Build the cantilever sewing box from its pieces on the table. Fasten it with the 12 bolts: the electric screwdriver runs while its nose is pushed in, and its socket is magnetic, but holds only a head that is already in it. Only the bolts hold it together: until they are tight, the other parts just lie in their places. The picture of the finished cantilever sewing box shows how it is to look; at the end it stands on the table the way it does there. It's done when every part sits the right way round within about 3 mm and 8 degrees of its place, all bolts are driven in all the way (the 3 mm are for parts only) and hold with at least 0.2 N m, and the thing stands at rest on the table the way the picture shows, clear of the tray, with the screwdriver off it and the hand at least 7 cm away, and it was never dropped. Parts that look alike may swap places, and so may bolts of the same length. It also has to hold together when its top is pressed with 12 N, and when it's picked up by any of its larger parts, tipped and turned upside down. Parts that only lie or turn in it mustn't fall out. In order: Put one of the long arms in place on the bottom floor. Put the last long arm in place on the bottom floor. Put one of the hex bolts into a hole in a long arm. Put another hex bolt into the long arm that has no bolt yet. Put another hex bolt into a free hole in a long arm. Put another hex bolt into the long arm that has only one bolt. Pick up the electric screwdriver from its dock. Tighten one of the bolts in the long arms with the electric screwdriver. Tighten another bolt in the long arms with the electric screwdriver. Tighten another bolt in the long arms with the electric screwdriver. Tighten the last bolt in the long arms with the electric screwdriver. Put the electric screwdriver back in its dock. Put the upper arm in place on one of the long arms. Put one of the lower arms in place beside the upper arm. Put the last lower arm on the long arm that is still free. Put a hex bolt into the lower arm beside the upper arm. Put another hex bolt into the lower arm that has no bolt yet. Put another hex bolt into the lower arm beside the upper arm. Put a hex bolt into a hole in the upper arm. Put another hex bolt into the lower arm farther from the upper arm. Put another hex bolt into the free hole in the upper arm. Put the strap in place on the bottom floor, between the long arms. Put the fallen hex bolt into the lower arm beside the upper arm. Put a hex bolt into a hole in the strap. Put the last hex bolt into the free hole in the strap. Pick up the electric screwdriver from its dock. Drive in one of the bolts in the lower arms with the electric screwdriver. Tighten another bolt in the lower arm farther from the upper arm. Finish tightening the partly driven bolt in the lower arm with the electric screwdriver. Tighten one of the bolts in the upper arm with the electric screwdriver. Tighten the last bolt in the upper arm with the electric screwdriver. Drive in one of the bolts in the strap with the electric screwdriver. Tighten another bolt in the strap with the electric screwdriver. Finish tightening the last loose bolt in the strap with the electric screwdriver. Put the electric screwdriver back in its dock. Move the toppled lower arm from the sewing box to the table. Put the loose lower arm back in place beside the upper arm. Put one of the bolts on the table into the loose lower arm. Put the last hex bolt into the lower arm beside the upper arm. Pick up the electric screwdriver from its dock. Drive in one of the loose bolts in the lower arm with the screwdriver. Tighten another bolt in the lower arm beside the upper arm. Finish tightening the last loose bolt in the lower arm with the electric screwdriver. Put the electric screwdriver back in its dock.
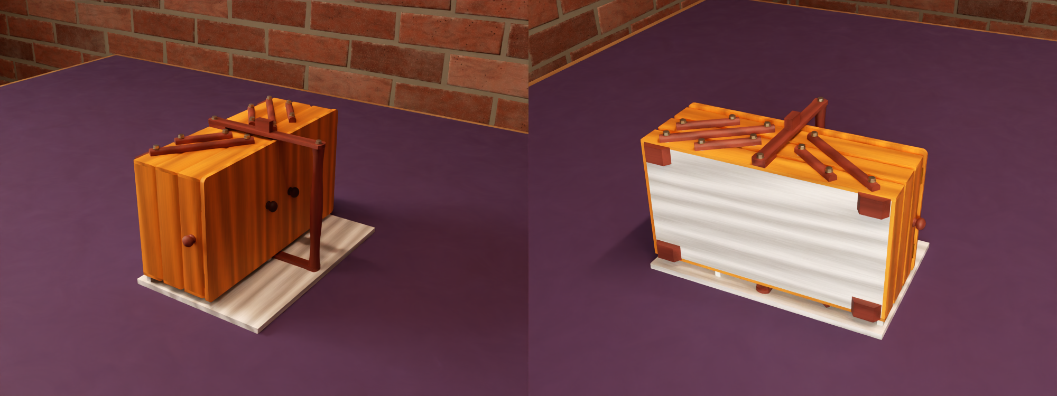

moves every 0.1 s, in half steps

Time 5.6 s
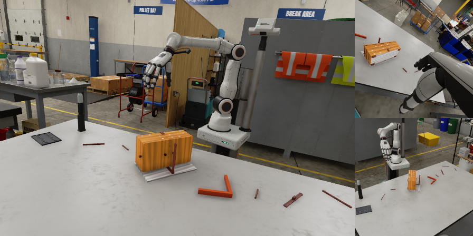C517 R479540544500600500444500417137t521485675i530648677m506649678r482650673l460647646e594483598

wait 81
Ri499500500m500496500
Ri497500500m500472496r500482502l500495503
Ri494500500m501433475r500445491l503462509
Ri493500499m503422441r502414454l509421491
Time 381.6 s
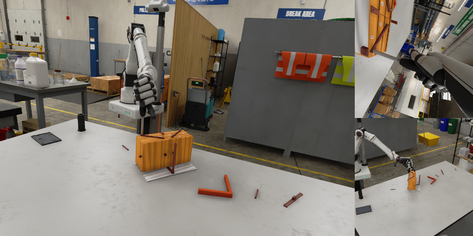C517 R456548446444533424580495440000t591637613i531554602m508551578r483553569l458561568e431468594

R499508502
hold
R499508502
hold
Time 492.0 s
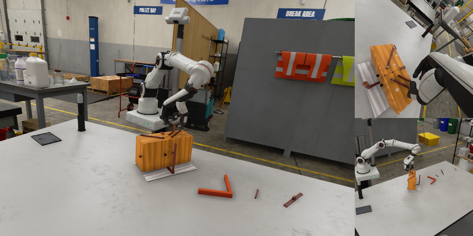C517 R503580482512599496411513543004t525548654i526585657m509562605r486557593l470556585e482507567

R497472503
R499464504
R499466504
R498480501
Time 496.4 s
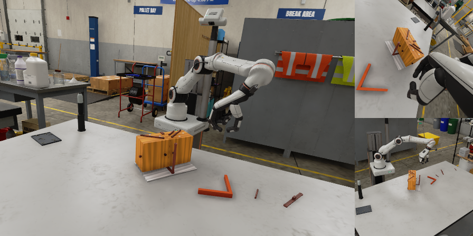C517 R559573461512599496411513543005t525547655i526586657m509562605r486557593l470556585e537506546

R504496493496520493500
R507500487492528490500
R508508486493534488500
R508514486493536488500
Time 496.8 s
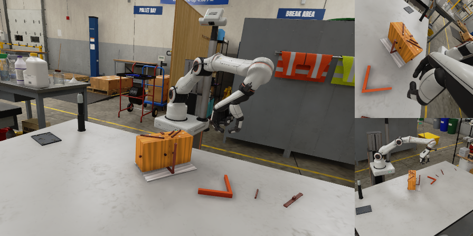C517 R561573458516598489420520556005t525547655i526586657m509562605r486557593l470556585e536509543

R508518486495534488500
R510516486495534488500
R510516486495536488500
R511514488495534488500
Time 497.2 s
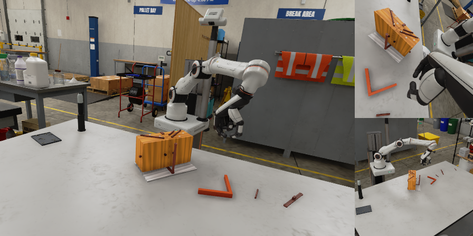C517 R564578454520596479443529577005t525547655i526586657m509562605r486557593l470556585e535513540

R509514488497534489500
R510516486497536489500
R512516487498536491500
R511512488498534491500
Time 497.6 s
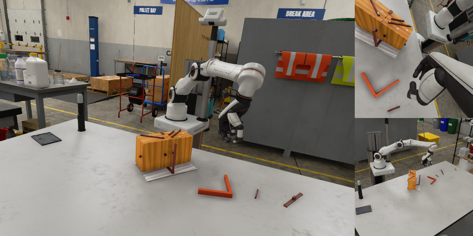C517 R567581450520594471468534589005t525547655i526586657m509562605r486557593l470556585e533516537

R511514488498534491500
R512512487499536489500
R514512487501536490500
R512512487500536492500
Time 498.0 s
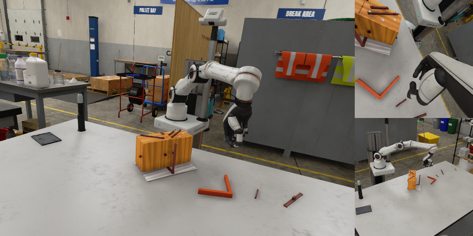C517 R570585446517593466496535594005t525547655i526586657m509562605r486557593l470556585e532518535

R512514487500536494500
R512512487500536492500
R510514486500536492500
R510514486502534492500
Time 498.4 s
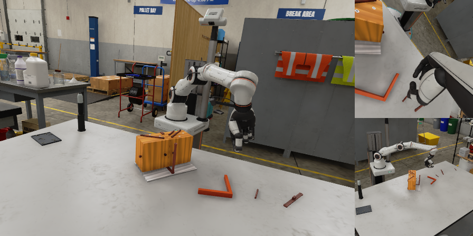C517 R572588443511592463524534591005t525547655i526586657m509562605r486557593l470556585e530520533

R514514487502536492500
R512512487502536494500
R510512486502536494500
R512512485503536495500
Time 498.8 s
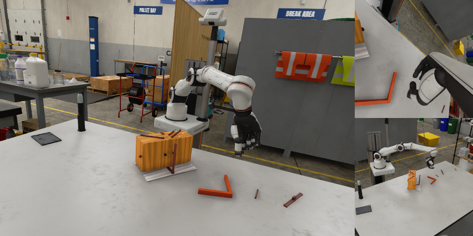C517 R575592439504593463550530581005t525547655i526586657m509562605r486557593l470556585e529522532

R514514485503536495500
R514514485503534495500
R512510485502534494500
R513512483502536494500
